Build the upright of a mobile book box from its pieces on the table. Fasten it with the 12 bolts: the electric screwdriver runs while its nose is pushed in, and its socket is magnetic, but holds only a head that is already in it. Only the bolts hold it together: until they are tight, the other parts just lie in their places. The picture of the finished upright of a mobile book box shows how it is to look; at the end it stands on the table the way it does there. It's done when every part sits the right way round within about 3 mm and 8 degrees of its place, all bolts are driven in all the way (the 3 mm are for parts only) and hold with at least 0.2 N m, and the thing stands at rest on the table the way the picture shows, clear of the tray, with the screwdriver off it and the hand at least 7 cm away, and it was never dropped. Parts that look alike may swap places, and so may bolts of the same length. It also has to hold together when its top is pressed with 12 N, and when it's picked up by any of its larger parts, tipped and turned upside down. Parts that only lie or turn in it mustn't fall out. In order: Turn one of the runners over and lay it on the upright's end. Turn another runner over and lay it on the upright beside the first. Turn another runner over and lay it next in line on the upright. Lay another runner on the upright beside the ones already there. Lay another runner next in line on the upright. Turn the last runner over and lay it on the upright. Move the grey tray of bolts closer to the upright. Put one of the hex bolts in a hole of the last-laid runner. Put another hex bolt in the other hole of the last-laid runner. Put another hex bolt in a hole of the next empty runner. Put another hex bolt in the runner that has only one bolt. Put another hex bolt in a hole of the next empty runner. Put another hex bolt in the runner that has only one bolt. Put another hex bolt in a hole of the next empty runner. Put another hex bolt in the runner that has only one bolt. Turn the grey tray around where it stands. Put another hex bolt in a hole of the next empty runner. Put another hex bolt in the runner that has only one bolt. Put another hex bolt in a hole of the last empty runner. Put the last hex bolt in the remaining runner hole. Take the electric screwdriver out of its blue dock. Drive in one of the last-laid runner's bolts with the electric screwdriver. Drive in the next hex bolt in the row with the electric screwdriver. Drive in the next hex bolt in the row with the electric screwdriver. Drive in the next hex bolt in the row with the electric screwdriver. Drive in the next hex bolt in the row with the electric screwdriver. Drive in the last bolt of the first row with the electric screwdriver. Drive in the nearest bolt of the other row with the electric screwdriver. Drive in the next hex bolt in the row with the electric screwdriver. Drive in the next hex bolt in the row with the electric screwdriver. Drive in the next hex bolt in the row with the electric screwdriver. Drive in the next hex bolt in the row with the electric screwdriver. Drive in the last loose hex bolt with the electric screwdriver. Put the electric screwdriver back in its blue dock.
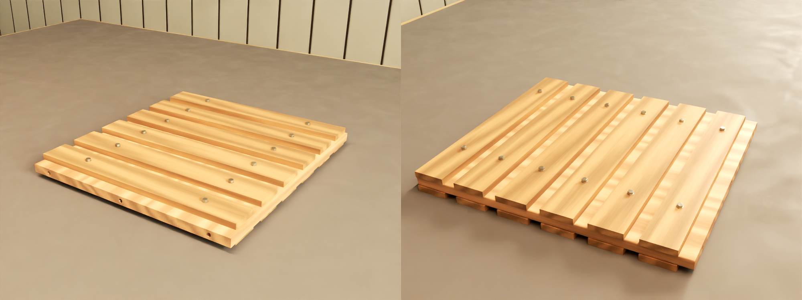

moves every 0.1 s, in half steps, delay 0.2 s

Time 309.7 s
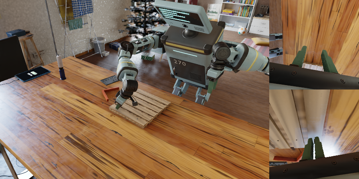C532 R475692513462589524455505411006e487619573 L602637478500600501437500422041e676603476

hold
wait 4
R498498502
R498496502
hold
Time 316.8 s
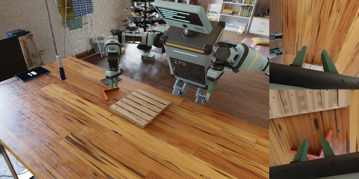C532 R465682565509597478440488421034e469619653 L602637478500600501437500422041e676603476

R480502596477508471500
R480502596479506470500
R482502594479506470500
R482500594479506470500e544508557
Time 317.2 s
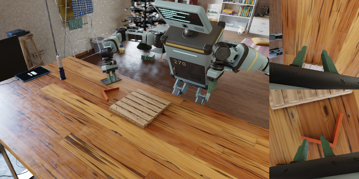C532 R462682583525589463434488426034e480620675 L602637478500600501437500422041e676603476

R482500596479506470500
R483498590479504470500
R486498575482504468500
R490500555482502468500
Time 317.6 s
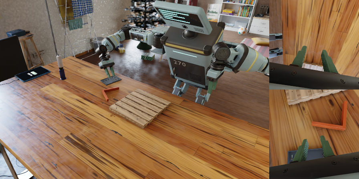C532 R458682603542575448428492431034e488621686 L602637478500600501437500422041e676604476

R488514553486502477500
R485528558494502487500
R490540545
R496544524
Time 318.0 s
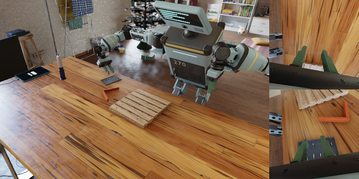C532 R455684617553559439426498433034e487622685 L602637478500600501437500422041e676604476

R499530508500498500500
R498512502
R500502500
hold
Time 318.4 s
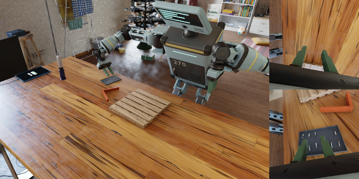C532 R454691622555557439426499433034e485622683 L602637478500600501437500422041e676604476

hold
hold
hold
hold
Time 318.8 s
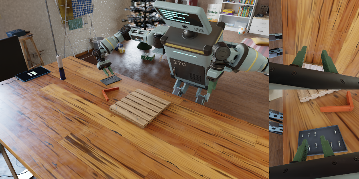C532 R454691622555558439426499433034e485622683 L602637478500600501437500422041e676604476

hold
hold
hold
hold
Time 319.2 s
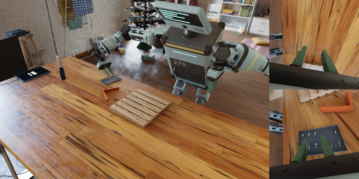C532 R454691622555558439426499433034e485622683 L602637478500600501437500422041e676604476

hold
R500502500500500500478
R500510500
R500522500
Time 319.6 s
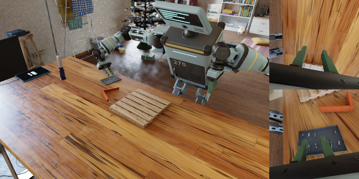C532 R454691622555558439426499433034e485622683 L602637478500600501437500422041e676604476

R500522500
R500518500500500498500
R500514500
R500514500
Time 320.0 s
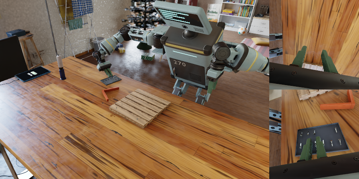C532 R454695622555557439426499433012e484623681 L602637478500600501437500422041e676604476

R500512500
R500508500
R500504500
hold
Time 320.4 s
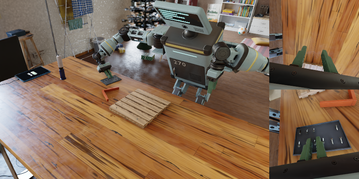C532 R454698622555557439426500433012e483623679 L602637478500600501437500422041e676604476

hold
hold
hold
R500502500502500500488
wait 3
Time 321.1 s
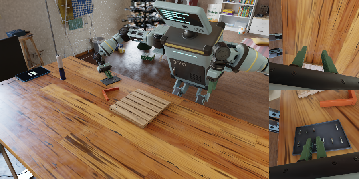C532 R454698622555557439426500433007e483623679 L602637478500600501437500422041e676604476

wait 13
R500492500
R500468500
R504446491
R515434472500498502500
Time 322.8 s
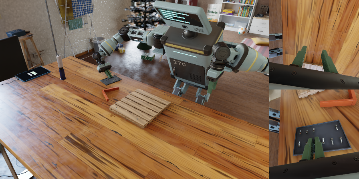C532 R454695622555558440426500433006e484623681 L602637478500600501437501422041e676604476

R527444454502498511500
R529470442504496523500
R533490431507496530500
R538500420508494532500e503502505
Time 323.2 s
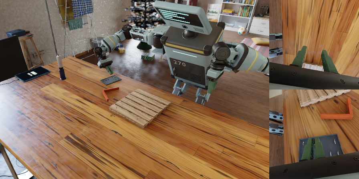C532 R459684611549565442428493431006e489620687 L602637478500600501437500422041e676604476

R541502410508494532500
R544500408509494530500
R546500409509492530500
R546502409509492530500
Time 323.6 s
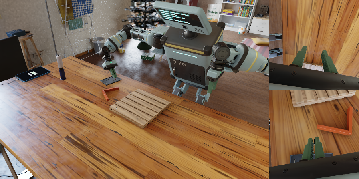C532 R467684594536578448433483427006e487620685 L602637478500600501437500422041e676604476

R546500409511492530500
R546498407513490531500
R546498409513490529500
R543498410513492529500e449504395
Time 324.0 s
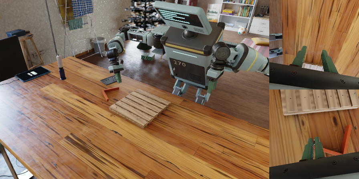C532 R478684574520588457444475421006e478622672 L602637478500600501437500422041e676604476

R544496408513490529500
R544496408515490527500e458498364
R545500411515490527500
R545496411515490527500
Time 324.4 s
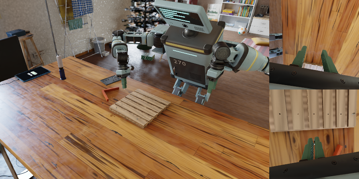C532 R487684554504595468456473414006e468623646 L602637478500600501437501422041e676603476

R547496411518490526500e499490343
R547496411518488526500
R547496411520488526500
R546496409520488524500
